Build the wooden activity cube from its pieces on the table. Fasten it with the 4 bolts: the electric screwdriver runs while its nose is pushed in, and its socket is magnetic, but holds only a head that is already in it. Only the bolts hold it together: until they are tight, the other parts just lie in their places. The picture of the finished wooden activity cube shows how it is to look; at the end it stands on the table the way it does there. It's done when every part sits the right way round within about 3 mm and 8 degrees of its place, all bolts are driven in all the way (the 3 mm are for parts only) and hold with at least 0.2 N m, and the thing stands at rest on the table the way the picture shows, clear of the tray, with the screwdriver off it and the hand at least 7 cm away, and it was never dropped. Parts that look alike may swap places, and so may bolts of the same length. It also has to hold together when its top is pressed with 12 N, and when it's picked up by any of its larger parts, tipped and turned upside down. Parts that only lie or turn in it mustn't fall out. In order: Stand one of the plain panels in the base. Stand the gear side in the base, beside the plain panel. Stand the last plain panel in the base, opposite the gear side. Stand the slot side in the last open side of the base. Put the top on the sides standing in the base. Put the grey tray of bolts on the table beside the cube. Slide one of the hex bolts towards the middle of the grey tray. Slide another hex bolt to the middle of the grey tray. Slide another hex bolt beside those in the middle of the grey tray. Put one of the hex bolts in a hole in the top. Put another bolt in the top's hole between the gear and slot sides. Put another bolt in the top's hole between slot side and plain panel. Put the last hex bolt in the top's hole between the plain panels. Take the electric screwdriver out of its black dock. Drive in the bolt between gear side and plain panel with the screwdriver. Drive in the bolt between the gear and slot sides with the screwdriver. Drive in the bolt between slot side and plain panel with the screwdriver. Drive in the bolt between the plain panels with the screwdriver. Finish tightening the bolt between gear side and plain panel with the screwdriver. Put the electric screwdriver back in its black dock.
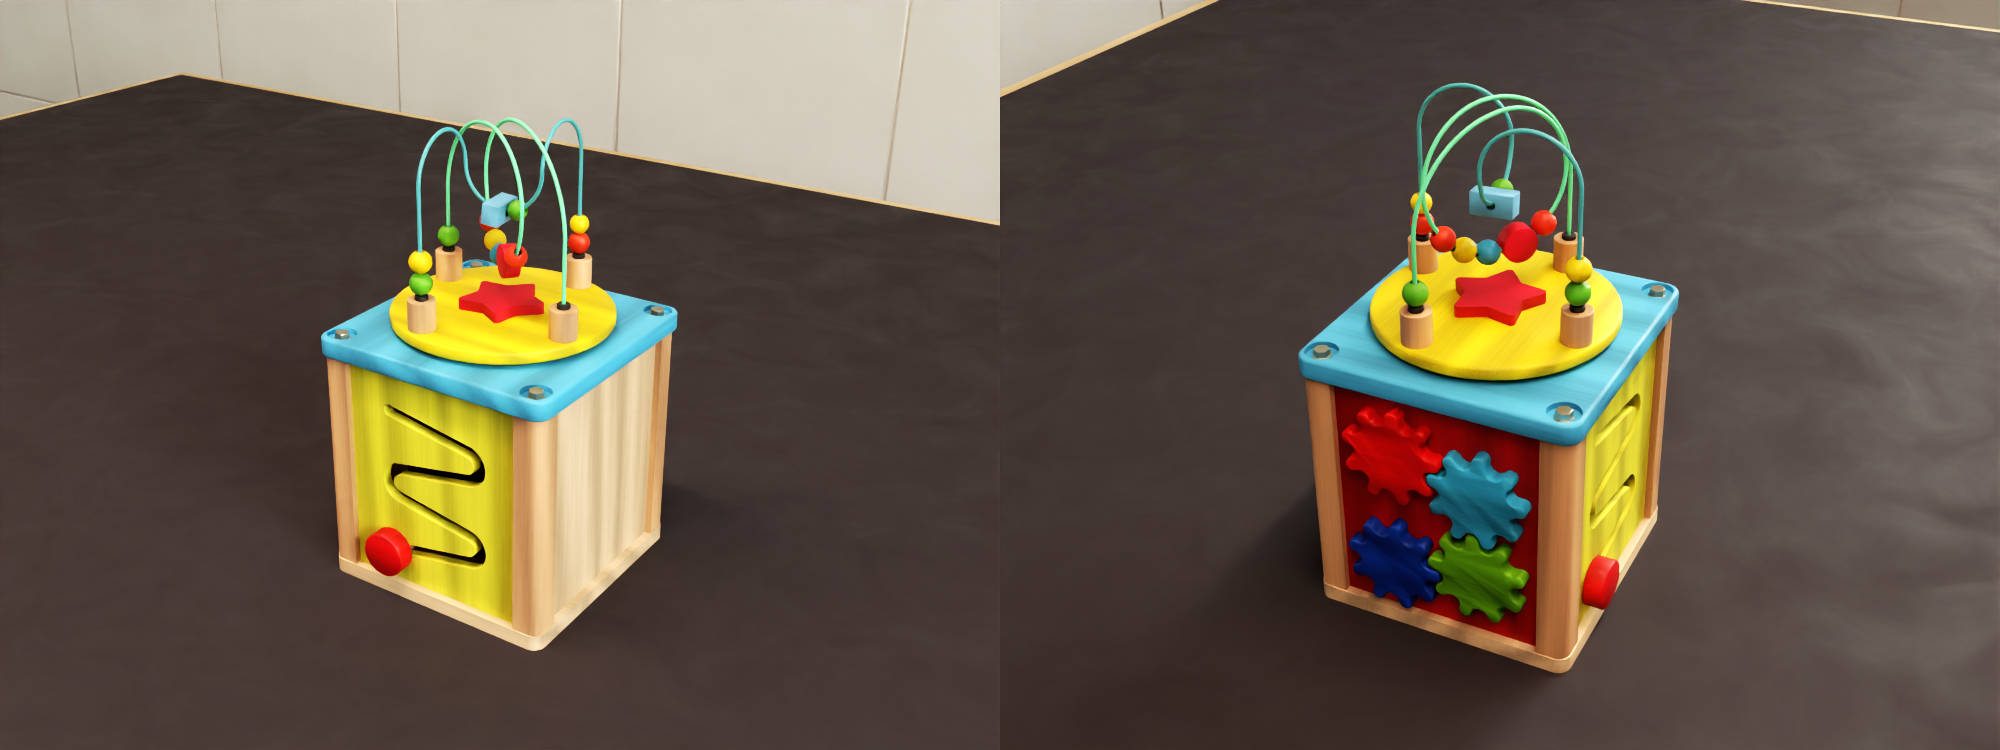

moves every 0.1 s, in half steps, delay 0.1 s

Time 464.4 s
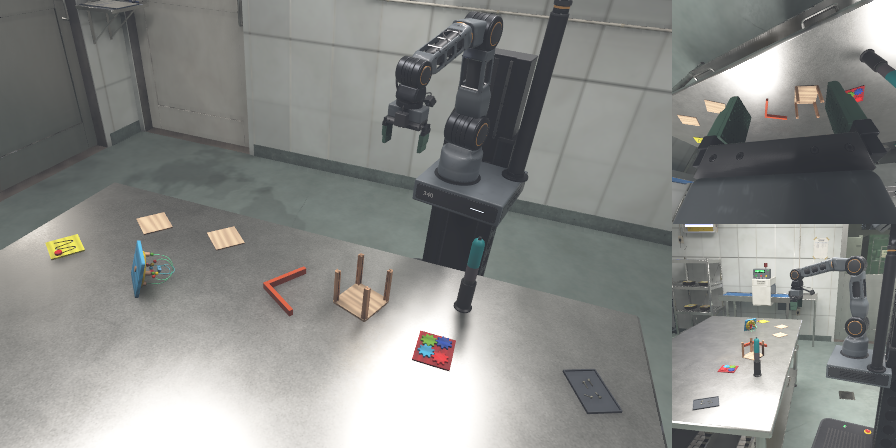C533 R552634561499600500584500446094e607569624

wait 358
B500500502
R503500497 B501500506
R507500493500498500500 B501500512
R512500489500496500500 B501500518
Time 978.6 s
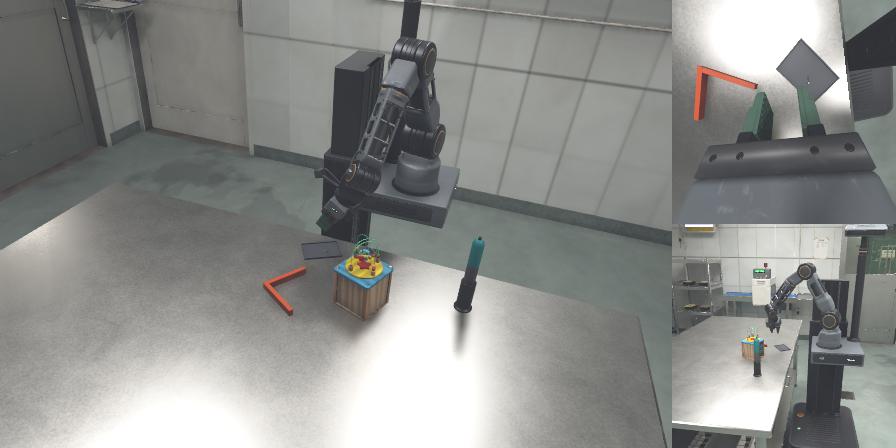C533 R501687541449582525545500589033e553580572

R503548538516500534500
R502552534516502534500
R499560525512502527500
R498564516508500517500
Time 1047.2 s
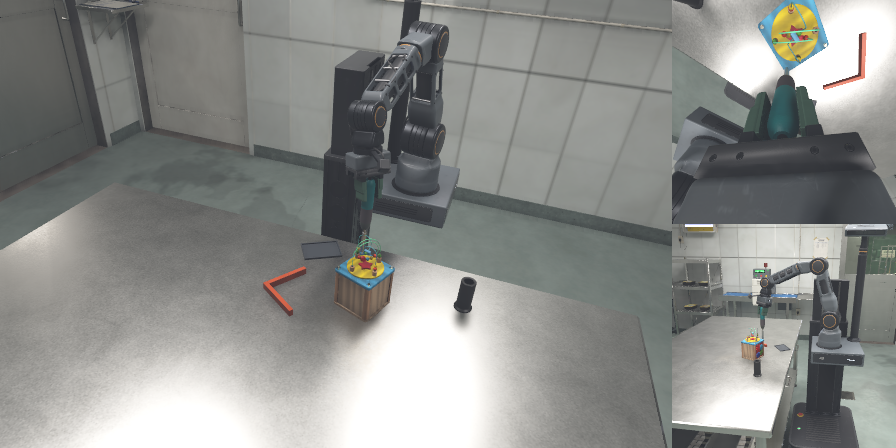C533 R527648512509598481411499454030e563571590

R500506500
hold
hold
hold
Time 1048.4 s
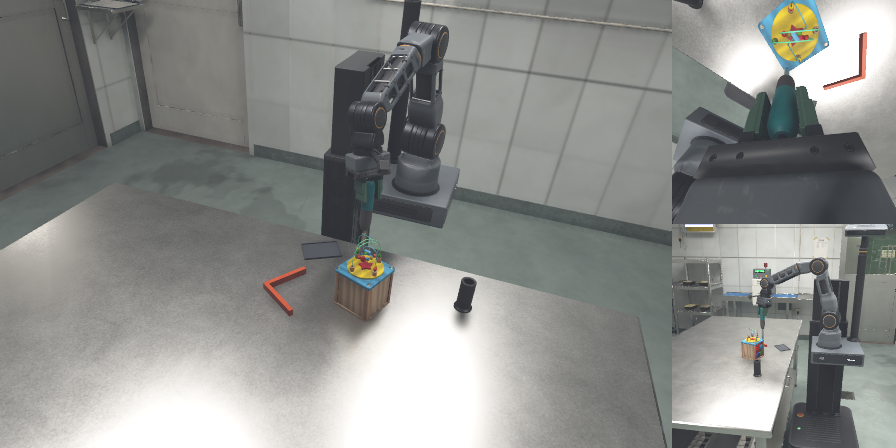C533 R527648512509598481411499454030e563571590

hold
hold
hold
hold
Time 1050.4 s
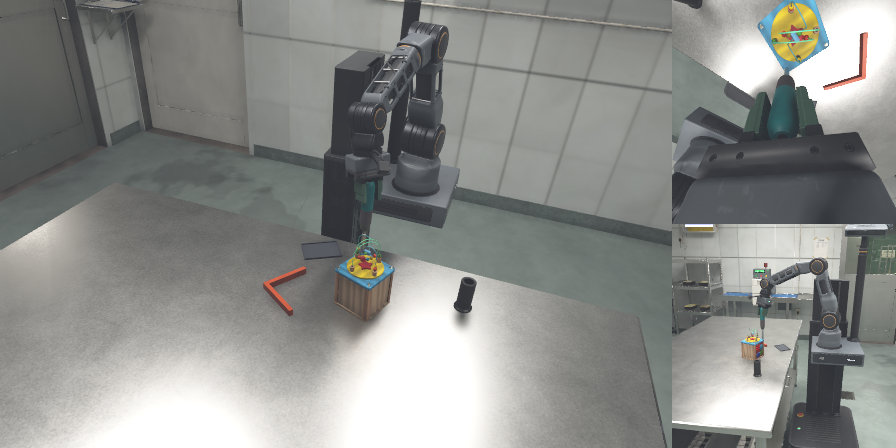C533 R527649512509598481411500454030e563572589

hold
hold
hold
hold
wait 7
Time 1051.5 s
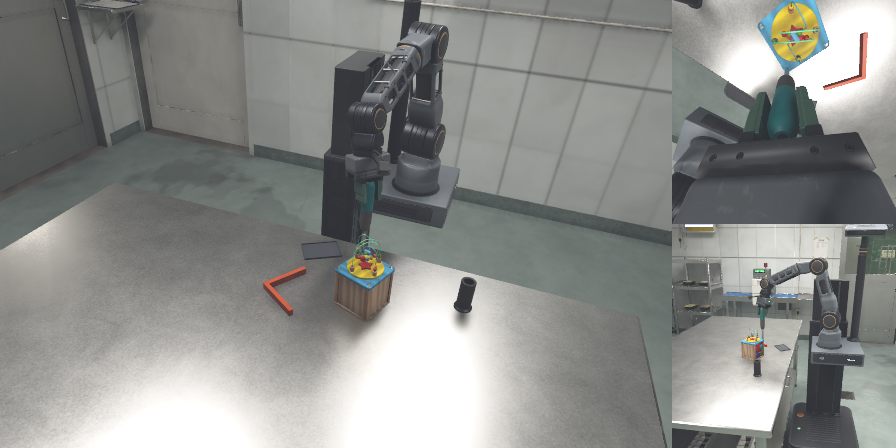C533 R527649512509598481411500454030e563572589

hold
hold
hold
hold
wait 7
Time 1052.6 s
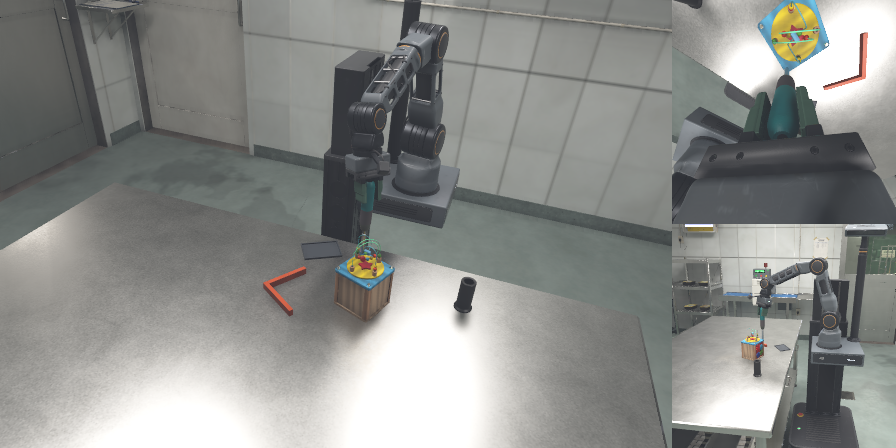C533 R527649512509598481411499454030e563572589

hold
hold
hold
hold
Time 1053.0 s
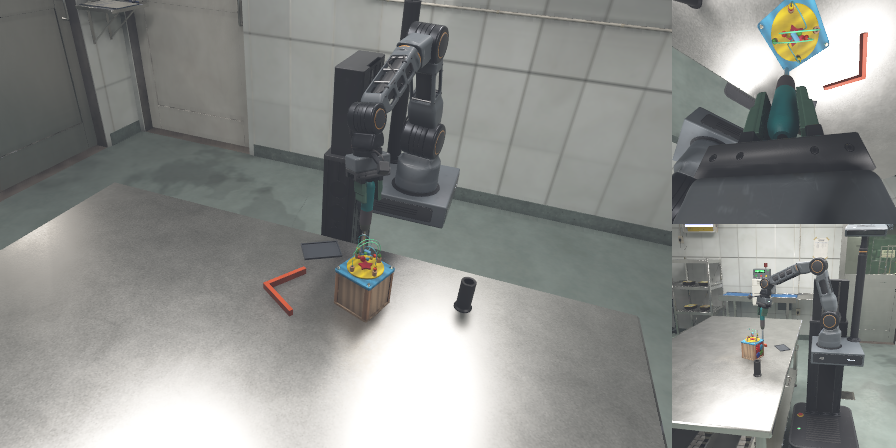C533 R527649512509598481411499454030e563572589

hold
hold
hold
hold
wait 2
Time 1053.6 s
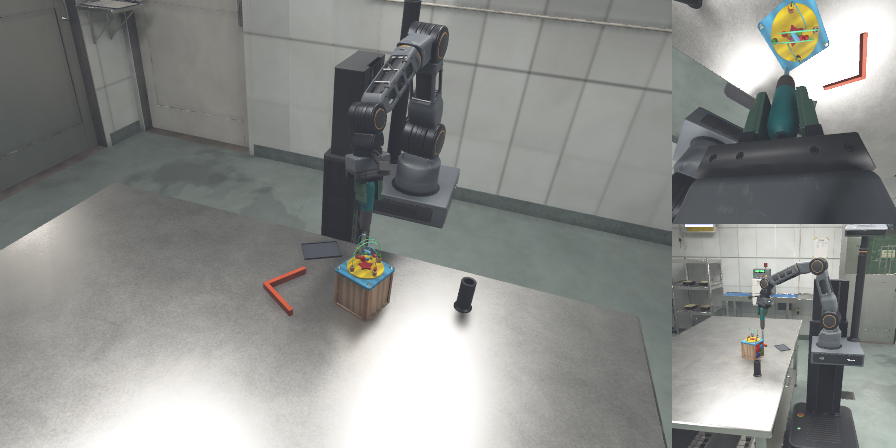C533 R527649512509598481411499454030e563572589

hold
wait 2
R501508499
R500512500
R500514500
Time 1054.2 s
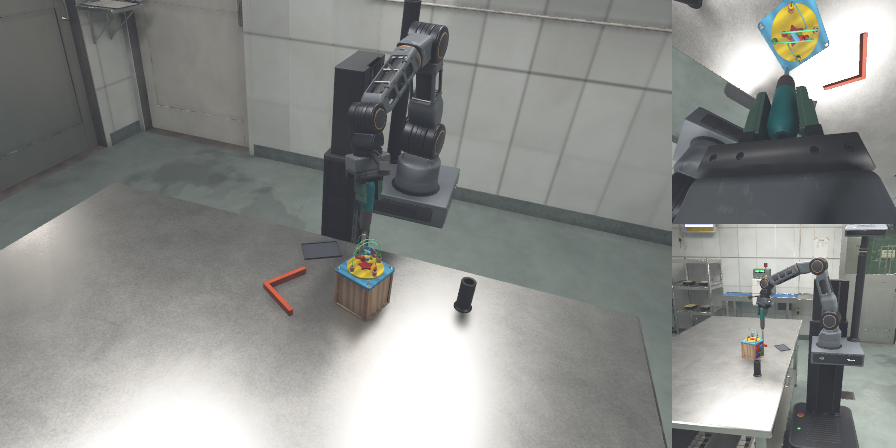C533 R527649511509598481411499454030e563572589

R500516503497500500500
R500518503494500500500
R499520504494500500500
R500524503494500500500
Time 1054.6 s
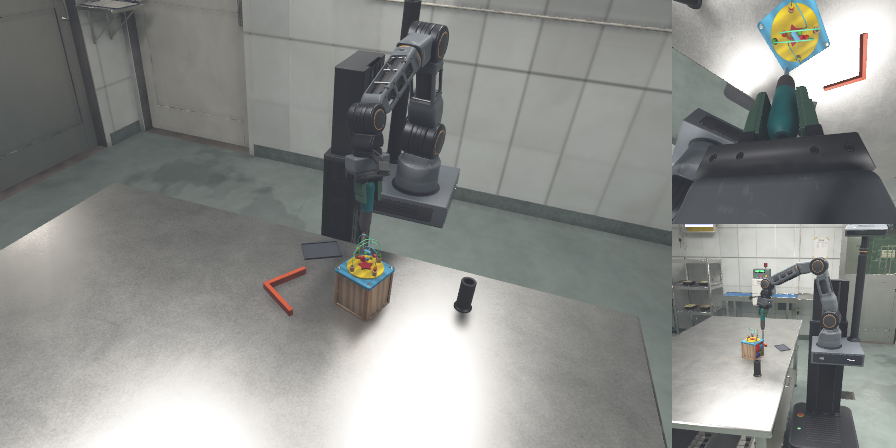C533 R527650512510597479411499454030e563571590

R500528503493500501500
R500530503492500500500
R500534500493500498500
R500536497494500500500
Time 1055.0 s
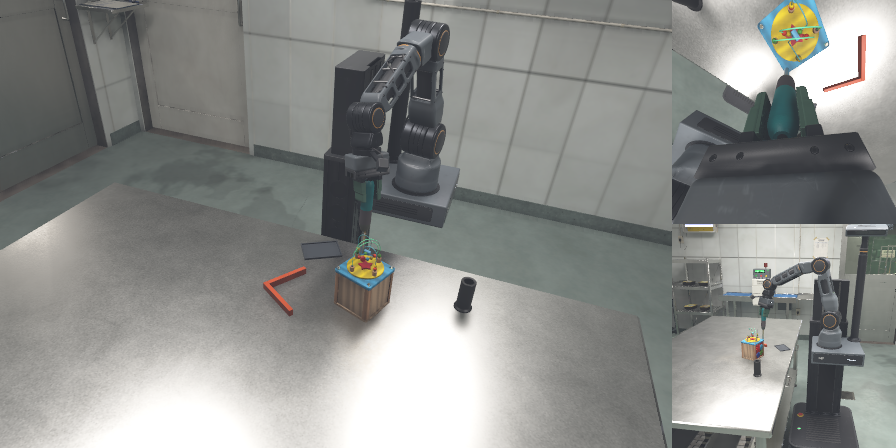C533 R526650514510596475411497454030e564571592

R501536496
hold
hold
hold
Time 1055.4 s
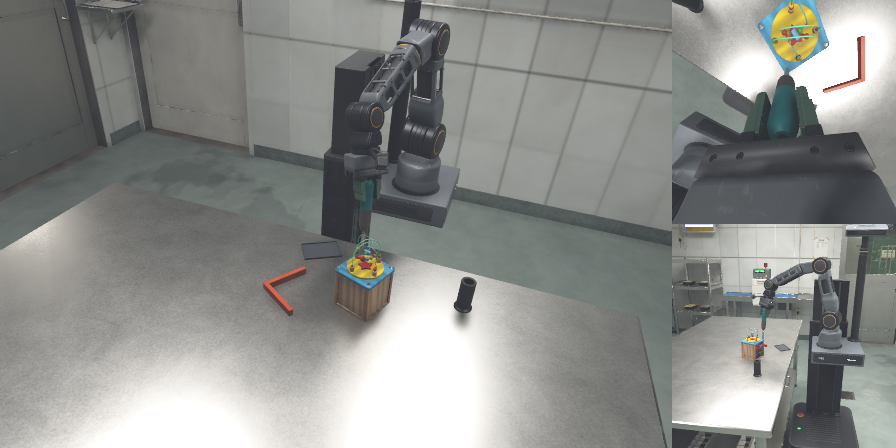C533 R526650515510596474411497454030e564571593

hold
hold
hold
hold
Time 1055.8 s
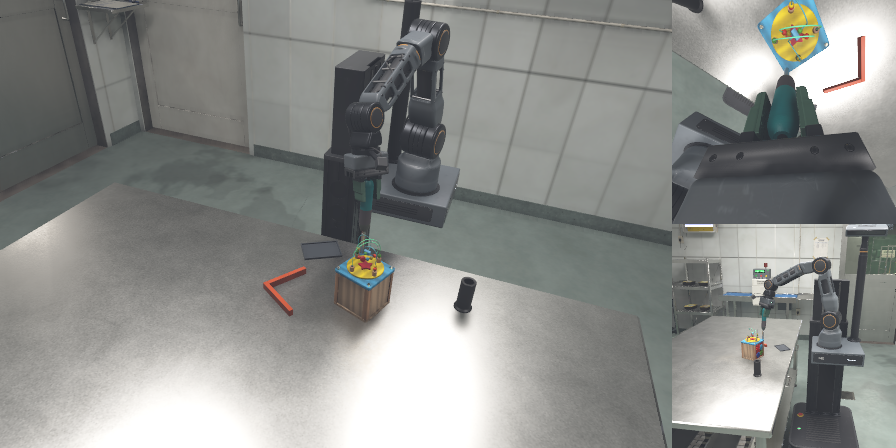C533 R526650514510596474411497454030e564571593

hold
hold
hold
hold
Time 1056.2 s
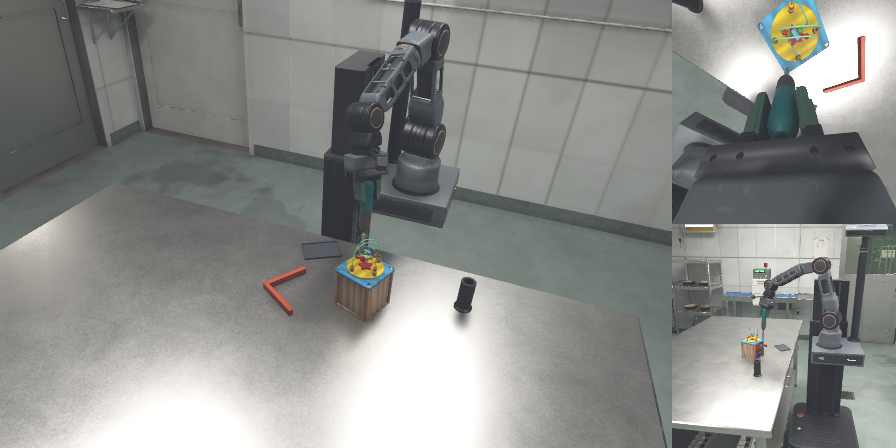C533 R526650514510596474411497454030e564571593

hold
hold
hold
hold
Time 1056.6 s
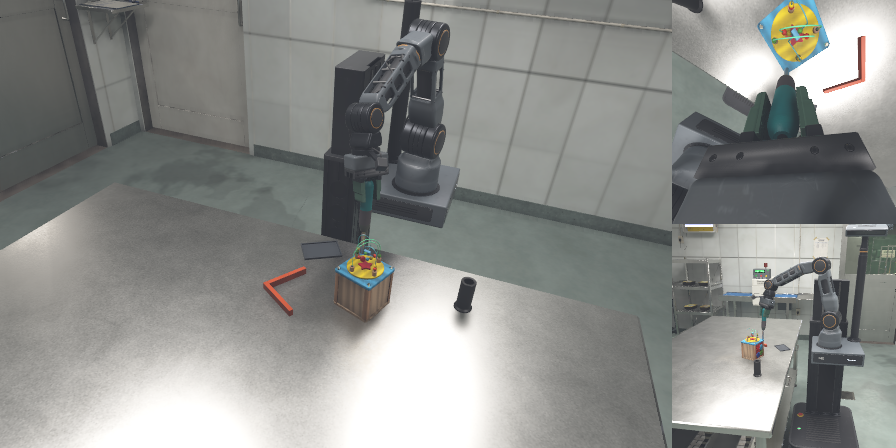C533 R526650514510596474411497454030e564571593

hold
hold
hold
hold
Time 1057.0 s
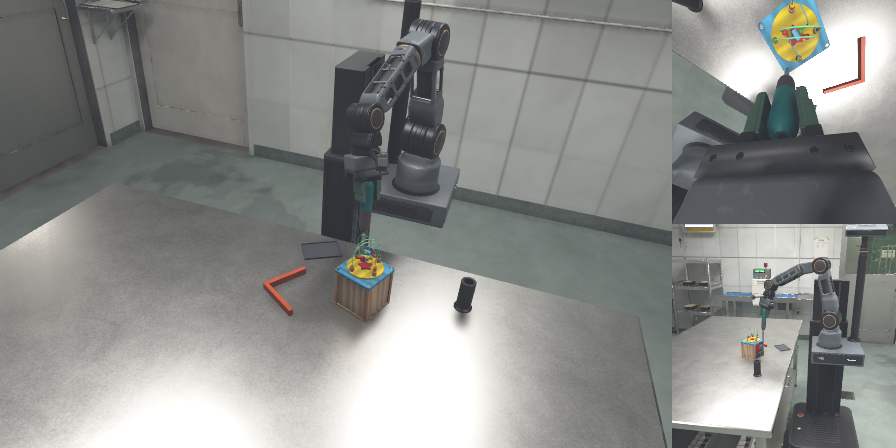C533 R526651514510596474411497454030e564571592

hold
hold
hold
hold
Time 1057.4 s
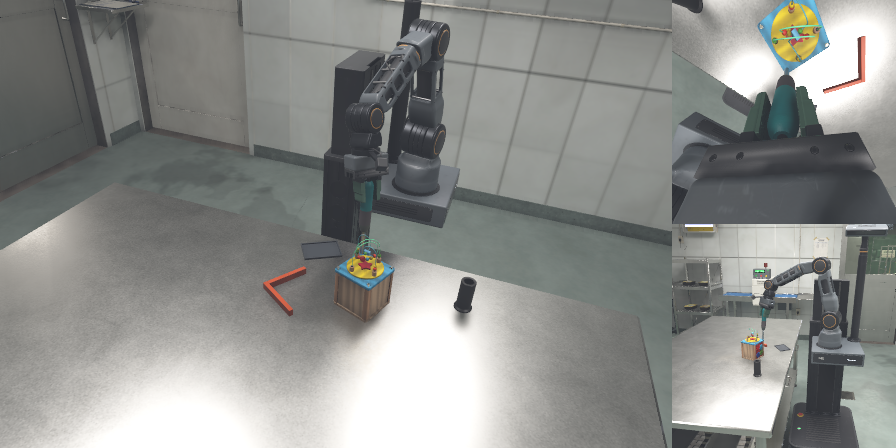C533 R526651514510596474411497454030e564571593

hold
hold
hold
hold
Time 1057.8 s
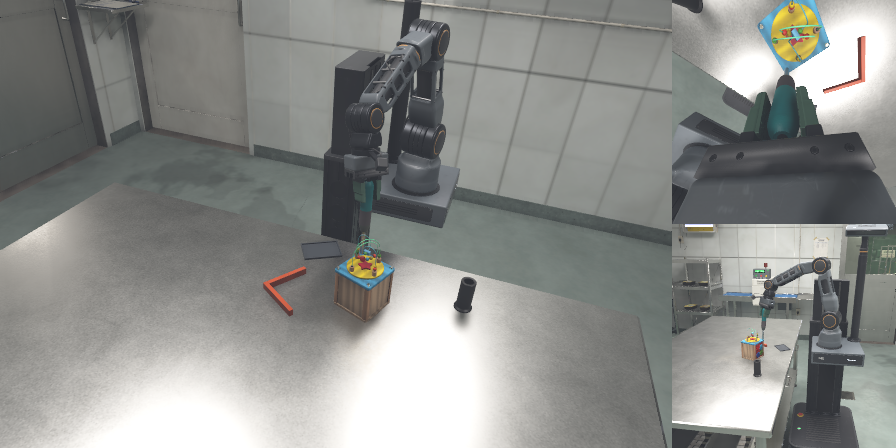C533 R526651514510596474411497454030e564571593

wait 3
R502528493501500501500
R502516484510500502500
R499508479516500499500
R488506484513500490500
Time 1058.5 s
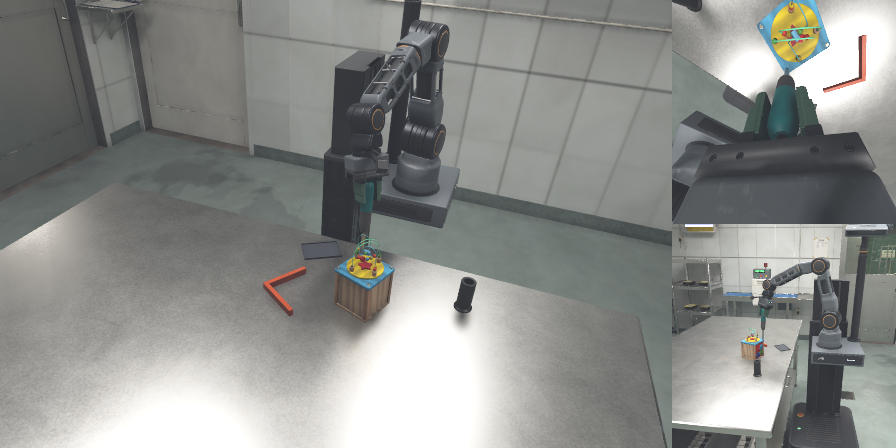C533 R526650512510597480411500454030e563572589

R475506494505500482500
R465508498502500473500
R459510495503500469500
R458514496503500469500
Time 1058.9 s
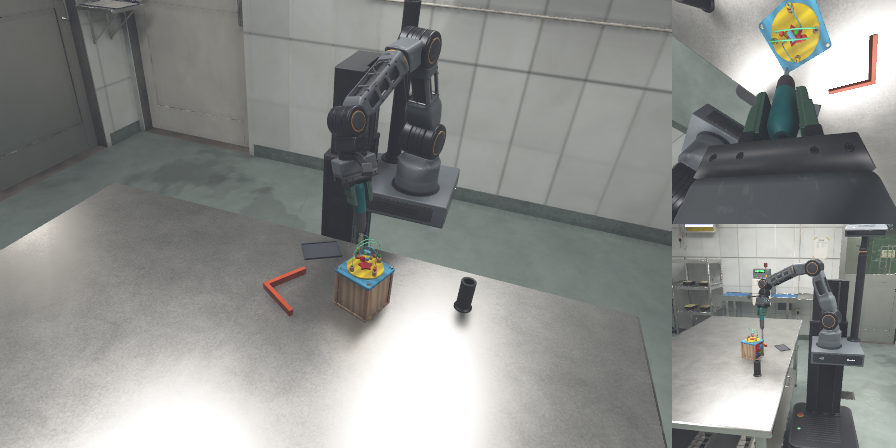C533 R519650511527595482413517454030e555575583

R460516496503500469500
R466516496502500473500
R475512497502500479500
R487502498
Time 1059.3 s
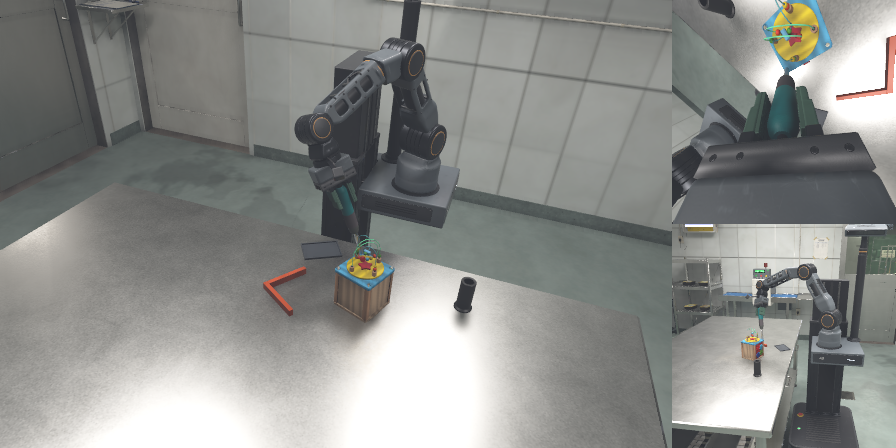C533 R512652510545588484418534454030e545582577

R500490500
R511474503500500506500
R513462502498500513500
R506466500498500521500
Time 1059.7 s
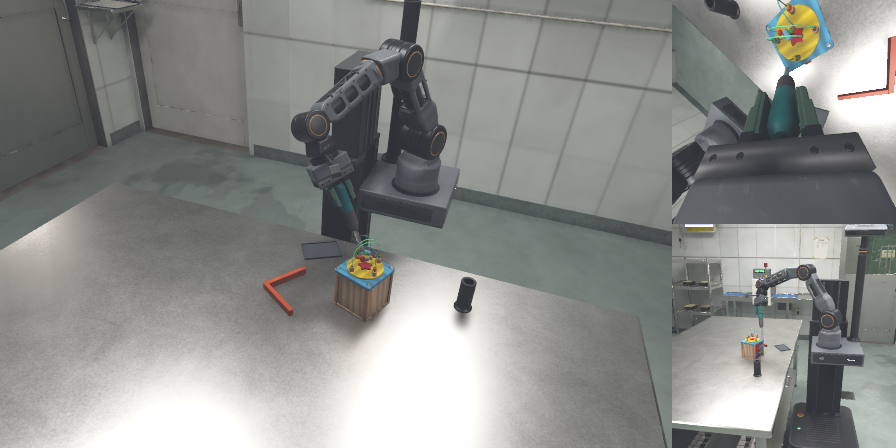C533 R513648510542589484417531454030e547580578

R496476496498500527500
R492478494498500530500
R490476487497500531500
R489476471497500531500
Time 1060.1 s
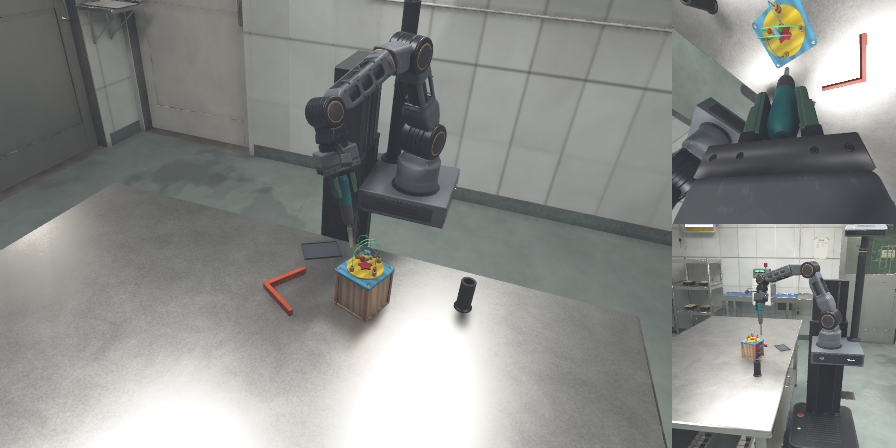C533 R511642508519596482412509454030e553576582

R487482452498500527500
R487492435498500516500
R489498430
R491500442499500501500
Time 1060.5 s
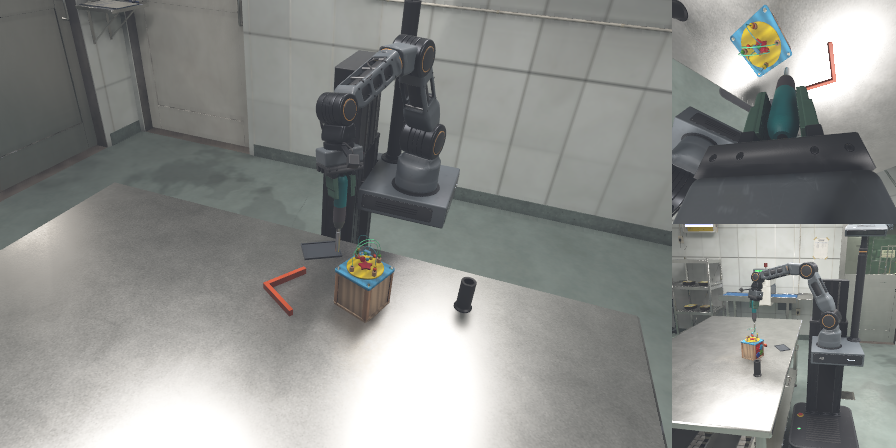C533 R509640496510598481411500454030e552580575

R495500460
R499500482
hold
hold
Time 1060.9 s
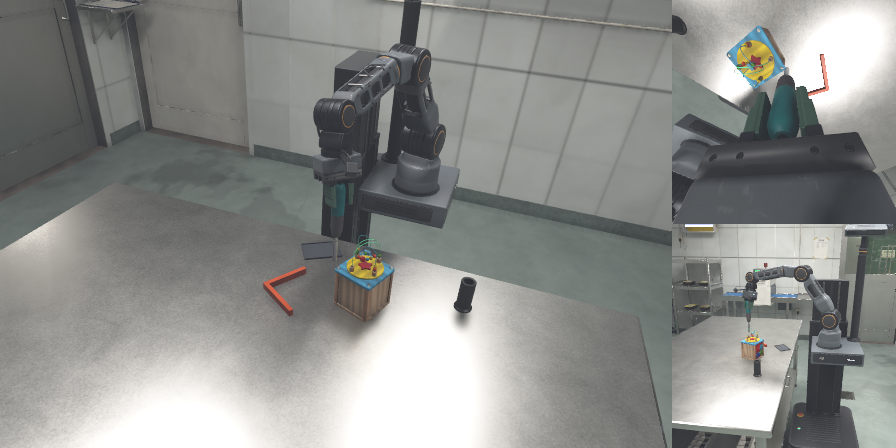C533 R508641491510598481411499454030e550582571

hold
hold
hold
hold
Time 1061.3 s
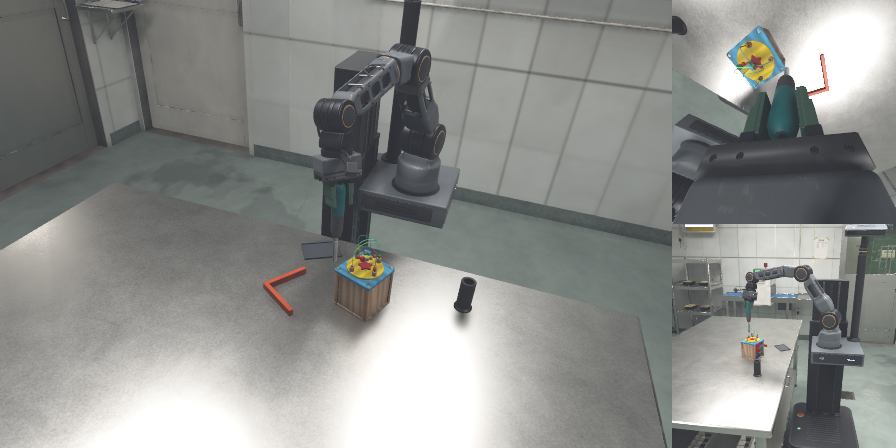C533 R508641491510598481411500454030e550582571

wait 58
R503504503
R508514506
R513520507
R513520507
R508516506
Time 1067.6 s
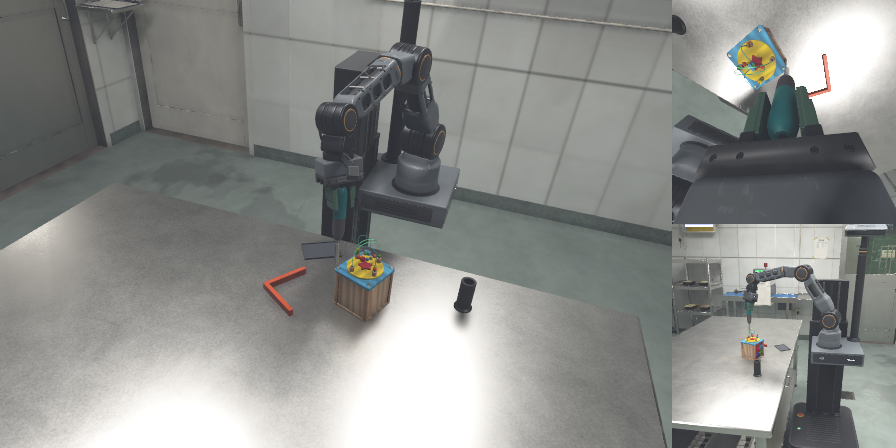C533 R510645492510598480411499454030e551581572

R504512504
R501508504
R500508503
R500508503
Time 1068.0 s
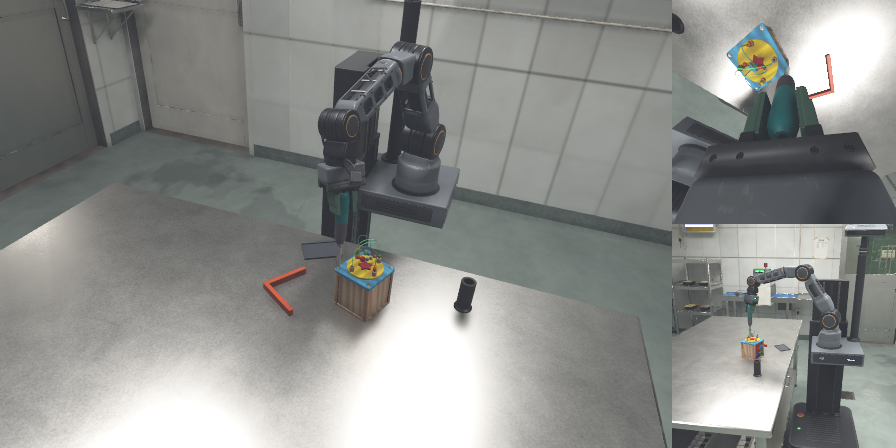C533 R511647493510598480411499454030e551581572

R500508500
R500508500
hold
hold
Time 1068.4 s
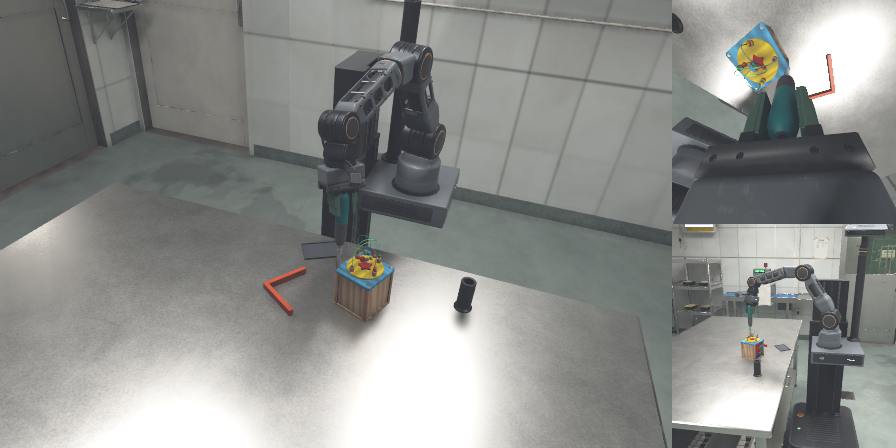C533 R511648493510598480411500454030e551581572

hold
hold
hold
hold
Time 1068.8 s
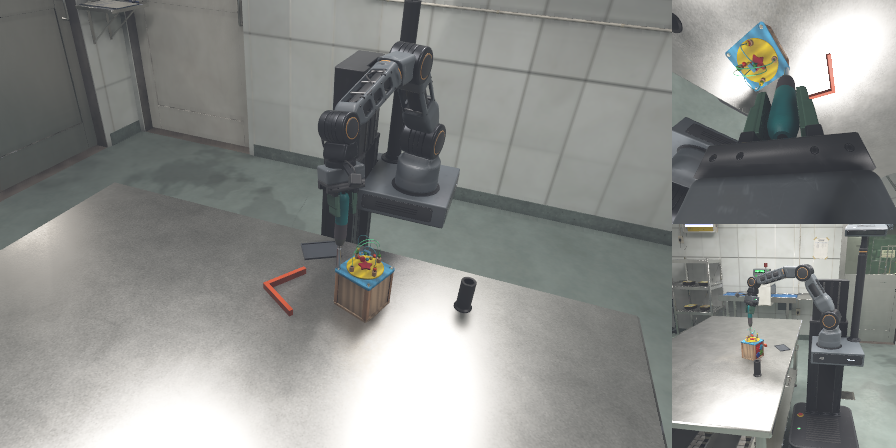C533 R511648493510598481411499454030e551581572

R500504500
R501498499
R501492499
R501494499
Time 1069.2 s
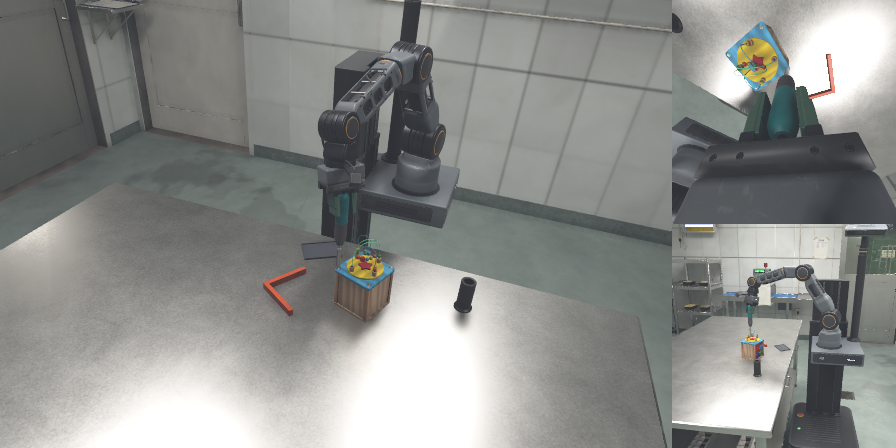C533 R511648493510598481411500454030e551581572

hold
R501504501
R501510501
hold
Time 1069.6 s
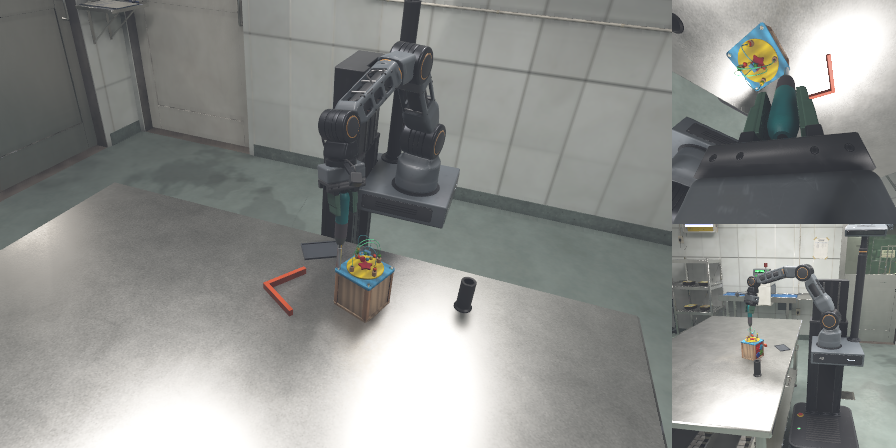C533 R511648493510598481411499454030e551581572

R500506500
hold
hold
hold
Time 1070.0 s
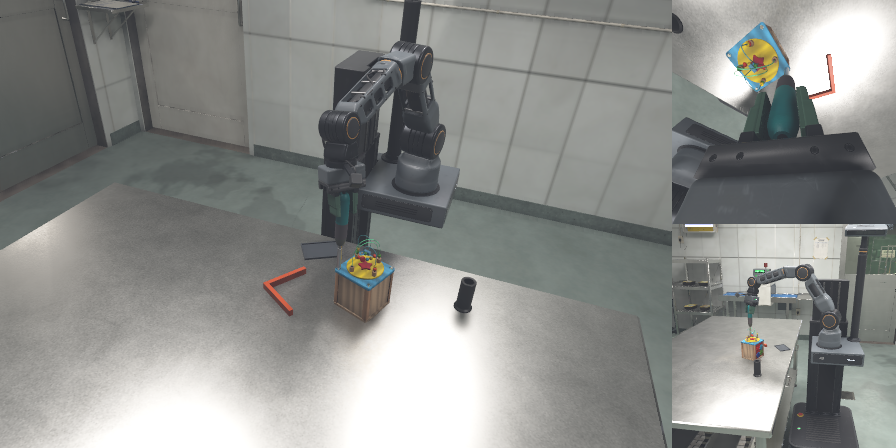C533 R511648493510598480411499454030e551581572

hold
hold
R500500500
R500494500
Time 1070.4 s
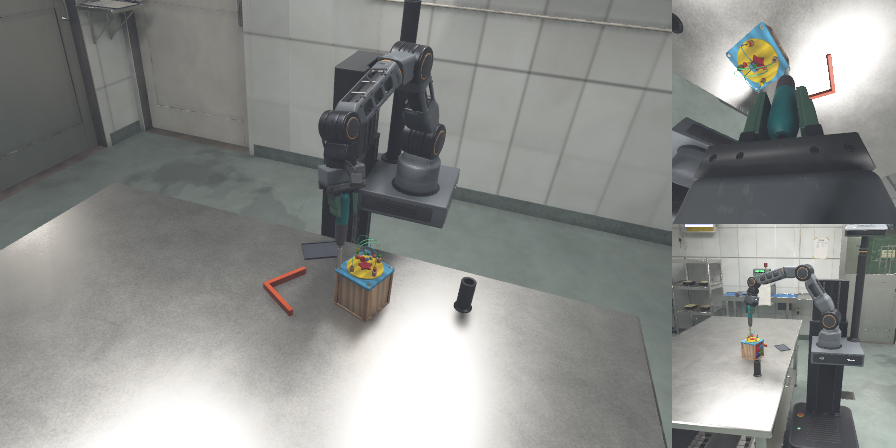C533 R511648493510598480411499454030e551581572

R500494500
R501494501
R501500501
R501508501
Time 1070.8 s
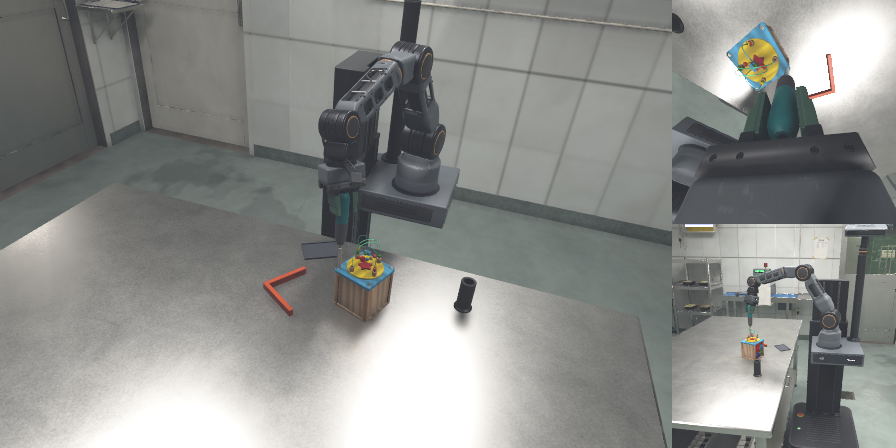C533 R511647493510598481411499454030e551581573

R500510503
hold
hold
R500502500
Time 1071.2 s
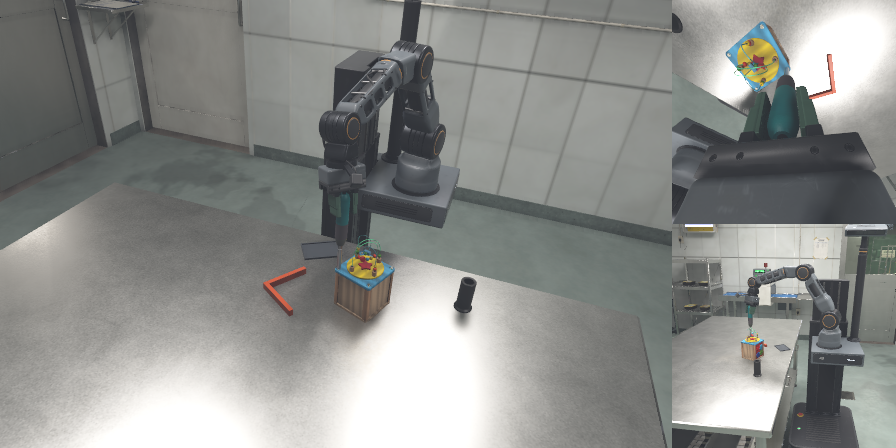C533 R511648494510598480411499454030e551581573

hold
hold
hold
hold
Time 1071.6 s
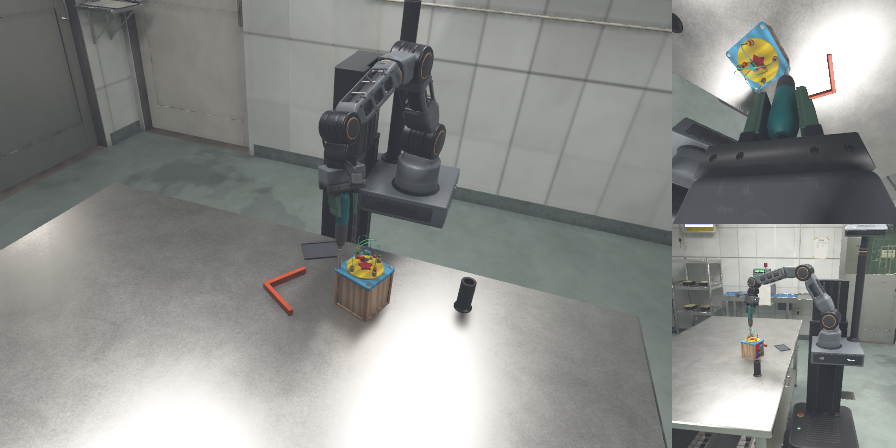C533 R511648494510598480411499454030e551581573

hold
hold
R500506500
R500508497
